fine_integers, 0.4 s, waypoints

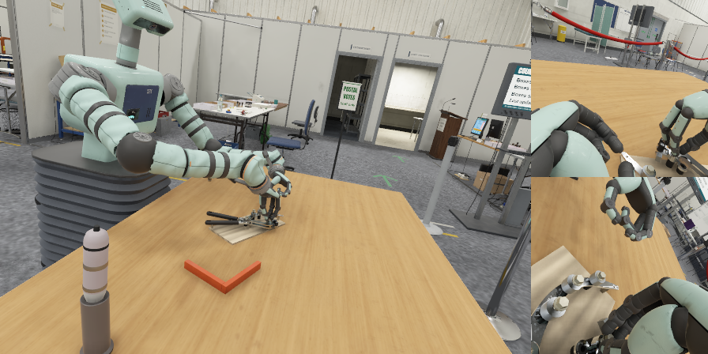R 620 -81 45, 10 -3 -99, 60 80 4, 2, tips 13 32 104, 20 46 105, 6 47 105. L 615 40 74, -22 -84 -50, -97 25 0, 4, tips 14 -27 91, 15 -52 92, 5 -36 62. Base. Camera 739 -945 449, -16 94 -30, 97 21 14
61964,-8106,4473,9609,28771,36,207,1252,3215,10409,2030,4622,10477,570,4741,10481,61456,3982,7366,13405,-17392,7756,441,1434,-2712,9082,1495,-5212,9163,525,-3613,6191,0,0,0

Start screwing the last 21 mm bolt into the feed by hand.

61908,-7888,4351,19811,23127,797,0,1273,3435,10350,1931,4423,10477,565,4644,10445,61510,4011,7338,13407,-17386,7757,453,1438,-2703,9084,1490,-5223,9169,519,-3628,6171,-2,-9,-3
